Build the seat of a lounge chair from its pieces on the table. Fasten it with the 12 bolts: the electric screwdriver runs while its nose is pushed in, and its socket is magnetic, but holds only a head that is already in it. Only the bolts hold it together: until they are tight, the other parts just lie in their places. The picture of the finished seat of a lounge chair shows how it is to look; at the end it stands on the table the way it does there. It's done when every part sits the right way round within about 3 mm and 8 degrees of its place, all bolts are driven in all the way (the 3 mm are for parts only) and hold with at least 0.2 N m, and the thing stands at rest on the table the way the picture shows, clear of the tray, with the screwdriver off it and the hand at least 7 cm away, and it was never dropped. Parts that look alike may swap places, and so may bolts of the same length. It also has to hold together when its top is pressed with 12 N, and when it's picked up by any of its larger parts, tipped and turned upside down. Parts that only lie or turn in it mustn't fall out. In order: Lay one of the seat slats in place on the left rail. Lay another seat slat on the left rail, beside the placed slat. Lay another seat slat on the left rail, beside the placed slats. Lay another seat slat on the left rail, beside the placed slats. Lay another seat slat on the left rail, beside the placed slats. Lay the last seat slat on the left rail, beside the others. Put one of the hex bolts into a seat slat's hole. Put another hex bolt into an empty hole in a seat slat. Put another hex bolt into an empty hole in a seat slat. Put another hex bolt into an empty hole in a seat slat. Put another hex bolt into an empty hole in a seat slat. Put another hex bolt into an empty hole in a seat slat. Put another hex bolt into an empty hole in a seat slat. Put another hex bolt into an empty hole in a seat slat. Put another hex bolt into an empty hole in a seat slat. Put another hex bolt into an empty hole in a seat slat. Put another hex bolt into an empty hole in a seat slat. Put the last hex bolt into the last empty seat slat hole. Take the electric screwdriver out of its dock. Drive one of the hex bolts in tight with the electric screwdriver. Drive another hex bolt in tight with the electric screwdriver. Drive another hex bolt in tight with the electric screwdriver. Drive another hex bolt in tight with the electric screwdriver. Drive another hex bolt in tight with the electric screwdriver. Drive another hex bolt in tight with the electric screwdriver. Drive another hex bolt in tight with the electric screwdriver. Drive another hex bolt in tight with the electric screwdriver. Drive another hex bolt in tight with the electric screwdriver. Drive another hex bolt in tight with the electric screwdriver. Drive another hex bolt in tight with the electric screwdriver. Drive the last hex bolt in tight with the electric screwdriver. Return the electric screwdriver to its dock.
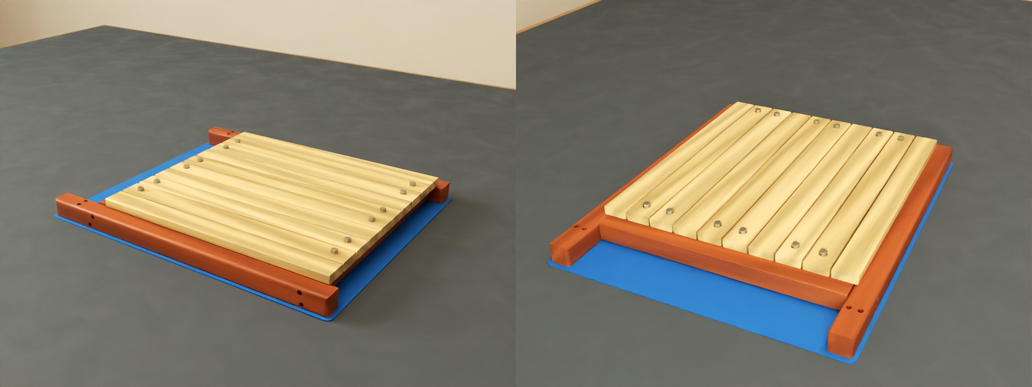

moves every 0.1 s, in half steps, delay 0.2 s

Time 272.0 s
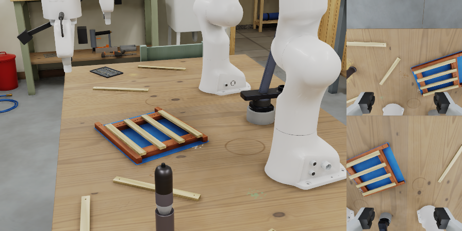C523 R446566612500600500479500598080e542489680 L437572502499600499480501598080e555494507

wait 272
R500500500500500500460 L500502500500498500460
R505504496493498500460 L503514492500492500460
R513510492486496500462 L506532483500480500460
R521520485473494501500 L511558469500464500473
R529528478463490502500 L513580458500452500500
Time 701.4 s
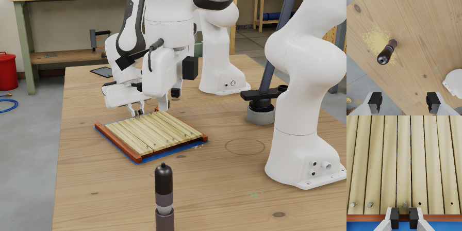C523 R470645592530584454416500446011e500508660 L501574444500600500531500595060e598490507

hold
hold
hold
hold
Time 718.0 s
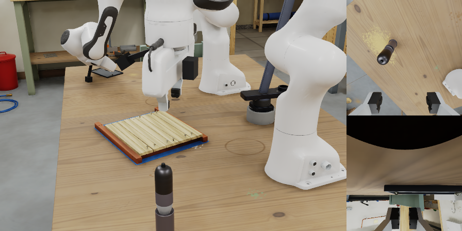C523 R424646733552567553428500570012e477528673 L501574444500600500531500595060e598490507

hold
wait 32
R500496500
R500490500
R500482500500506507500
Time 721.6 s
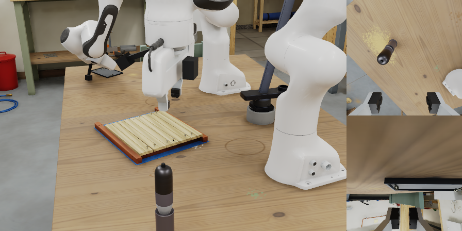C523 R424644733552567553428500570012e478527673 L501574444500600500531500595060e598490507

R497480501502520525500
R492480505504536541500
R489484510504546548500
R486488515502552552500
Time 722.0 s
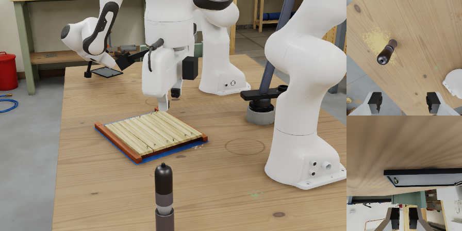C523 R424642734550570551433494574012e480524674 L501574444500600500531500595060e598490507

R484492518501554550500
R484496518498556547500
R482500517493556543500
R484500518492558542500
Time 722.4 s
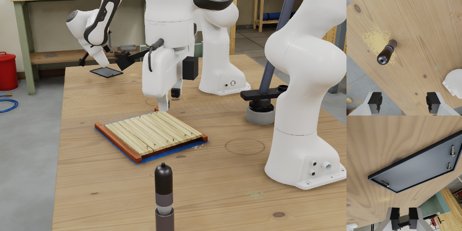C523 R421639736538585536470474592012e484518678 L501574444500600500531500595060e598490507

R484498518489560538500
R482500517487562535500
R482500520484564532500
R482500517482564531500
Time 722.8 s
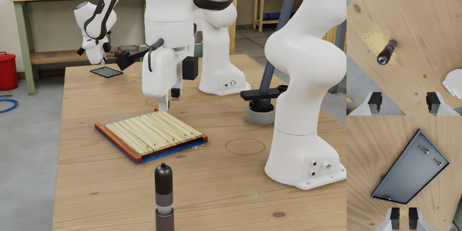C523 R417639739522596519519477595012e486516683 L501574444500600500531500595060e598490507

R484500518480564527500
R483504515476564522500
R483504515472564520500
R485504516469564518500
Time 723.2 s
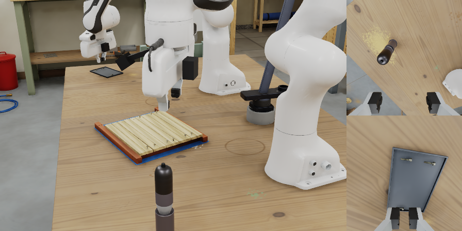C523 R414639743505600500564497577012e487515690 L501574444500600500531500595060e598490507

R484504518467562514500
R484506518465562510500
R483508515461560508500
R485508516458560506500
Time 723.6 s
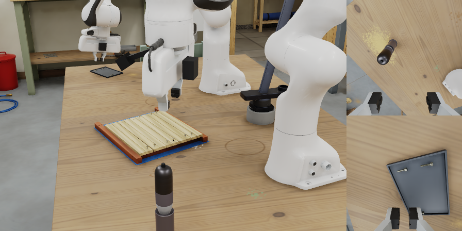C523 R410640747488597481591519538012e487516698 L501574444500600500531500595060e598490507

R486510515456558502500
R487512513454556501500
R491516511451554499500
R491518511448552495500
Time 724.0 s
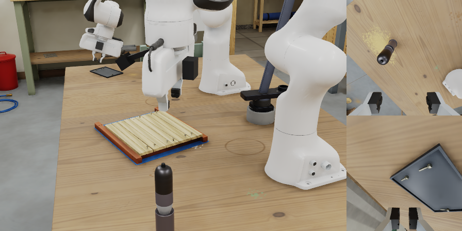C523 R407641750472588463596526488012e486520706 L501574444500600500531500595060e598490507

R492522505448548492500
R494522501454540494500
R498520499469524496500
R500516500484510499500
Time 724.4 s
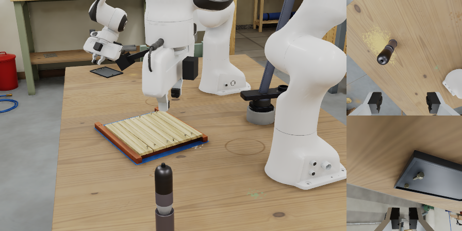C523 R405645752457574448584510446012e485526715 L501574444500600500531500595060e598490507

hold
hold
hold
hold
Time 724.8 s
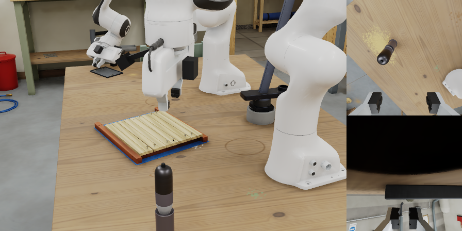C523 R404648752452566443577499436012e485529719 L501574444500600500531500595060e598490507

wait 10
R500502500502500501500
R501504498503500502500
R501506498504500505500
R501508498504500505500
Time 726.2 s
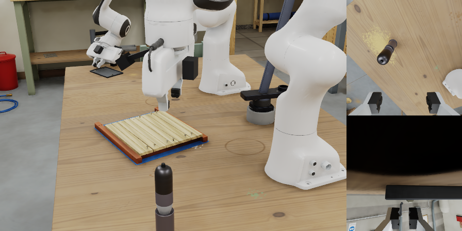C523 R404648752452567443577500436012e485529719 L501574444500600500531500595060e598490507

R500508500504500505500
R500506500504500505500
R502504501504500505500
R503502499504500505500
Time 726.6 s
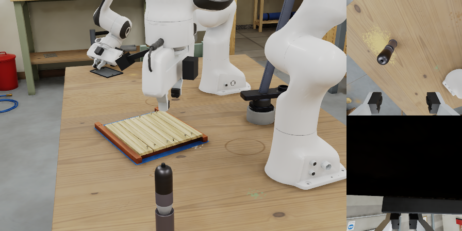C523 R405650752450566445577505436012e485529719 L501574444500600500531500595060e598490507

R502500497504500505500
R503500495504500505500
R505498496504500505500
R506498494
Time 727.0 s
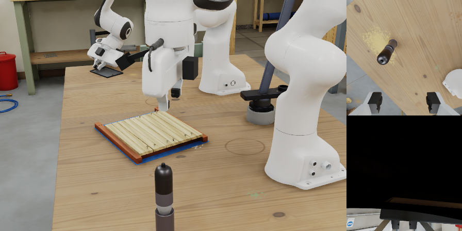C523 R405650752447566446577509436012e485529719 L501574444500600500531500595060e598490507

R506500494
hold
R501500498
hold
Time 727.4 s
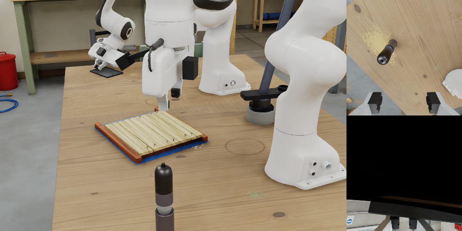C523 R406650751446566448576512437012e486528718 L501574444500600500531500595060e598490507

hold
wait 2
Re505498508
hold
hold
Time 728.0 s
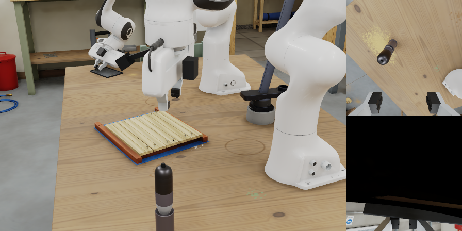C523 R406650750446566448576512437012e486527718 L501574444500600500531500595060e598490507

hold
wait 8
R500500500498510496500
R497500501496524495500
R494502501493532496500
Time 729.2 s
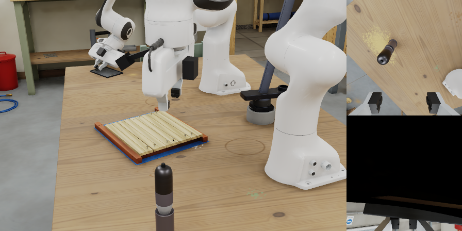C523 R406650750446566448576512436012e486527719 L501574444500600500531500595060e598490507

R493502503493534496500
R495502504493532496500
R493502503493532496500
R495504504494532494500
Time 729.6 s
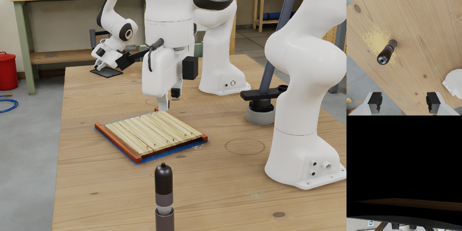C523 R405650751438566458560506420012e487526718 L501574444500600500531500595060e598490507

R494502501494532494500
R497500501495522497500
hold
hold
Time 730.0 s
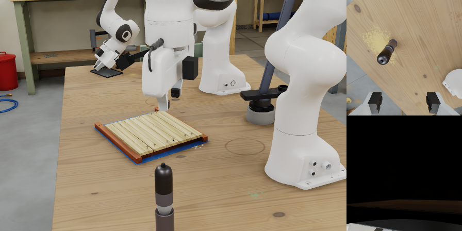C523 R404651751432567470540500408012e487525716 L501574444500600500531500595060e598490507

hold
hold
R500500500500500500488
hold
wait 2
